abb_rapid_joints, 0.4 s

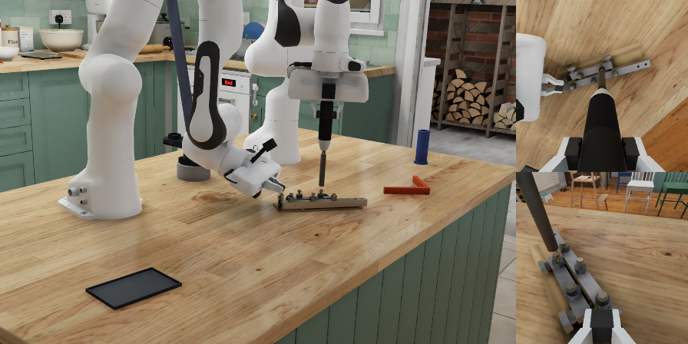R joints 65 23 -4 156 -134 69 1, 359 -65 818, 91 25 -33, 27 -96 -1, 0. L joints 45 -2 -2 134 0 48 -15, 432 23 1011, 0 0 -100, 84 55 0, 33. Camera 1260 -1361 1295, -58 77 -27, 79 61 3
T_ROB_R: MoveAbsJ [65.4,22.9,-4.3,156.2,-133.9,68.6,0.7], vmax, fine, tool0;
T_ROB_R: g_MoveTo 0.0;
T_ROB_L: MoveAbsJ [44.5,-1.8,-2.3,133.7,0.1,47.8,-14.8], vmax, fine, tool0;
T_ROB_L: g_MoveTo 33.4;

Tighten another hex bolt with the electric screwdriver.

T_ROB_R: MoveAbsJ [65.4,23.3,-4.3,156.1,-134.1,68.4,0.8], vmax, fine, tool0;
T_ROB_L: MoveAbsJ [44.5,-1.1,-2.3,134.0,0.1,46.8,-16.3], vmax, fine, tool0;
T_ROB_L: g_MoveTo 0.4;
